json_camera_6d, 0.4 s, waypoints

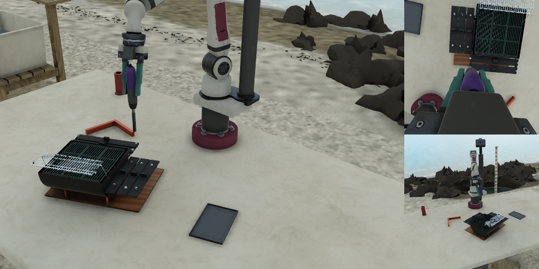R -214 -132 1381, -8 96 25, -97 -13 21, 29. Camera 839, 1 -87 -49
{"arm": {"position": [-0.214, -0.132, 1.381], "rotation": [-0.236, 0.229, -0.944, -0.969, -0.133, 0.210], "gripper": 0.029}}

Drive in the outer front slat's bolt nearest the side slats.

{"arm": {"position": [-0.213, -0.126, 1.386], "rotation": [-0.237, 0.224, -0.945, -0.969, -0.127, 0.213], "gripper": 0.000}}
